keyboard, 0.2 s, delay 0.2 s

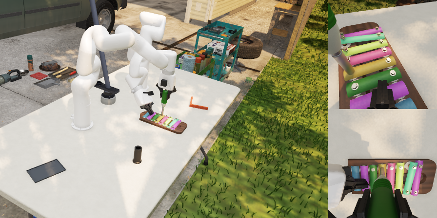R 112 835 1648, 1 100 3, 90 0 -43, 36. L 33 961 1641, 58 56 -59, -71 -1 -70, 0. Camera 1010, 6 49 87, 99 -12 0

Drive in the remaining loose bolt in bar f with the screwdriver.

R> x10
